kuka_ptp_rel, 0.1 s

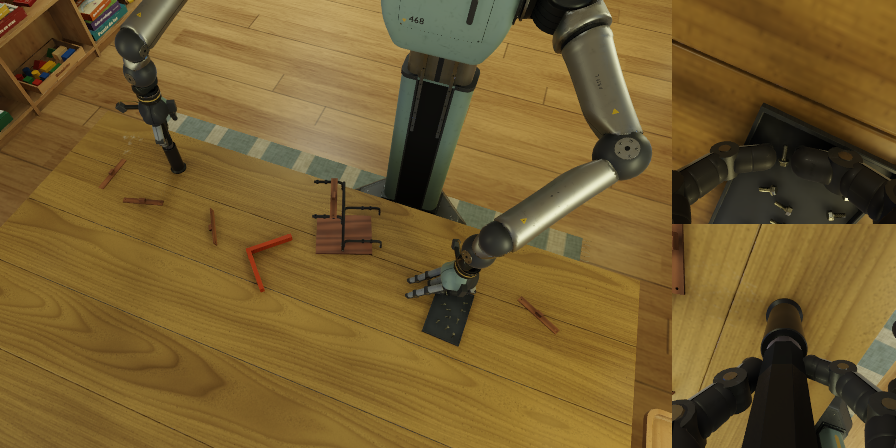R joints 94 81 -119 72 -65 6 -126, 410 -673 139, 2 -4 -100, -88 -48 0, 22, tips 0 -21 144, 23 77 145, 0 18 145, -23 81 144. L joints 67 37 -102 81 -56 -10 58, 526 208 3, 4 -11 -99, -29 95 -12, 8, tips 0 14 128, 23 -95 135, 0 -12 131, -23 -103 129. Torso joints 812. Base. Camera 1101 117 1143, -50 -19 -85, -36 93 0

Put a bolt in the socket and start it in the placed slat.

R: GRIP(7.0)
L: GRIP(11.4)
L: SET_thumb({thumb_x 0.0, thumb_y 1.7, thumb_z 2.1})
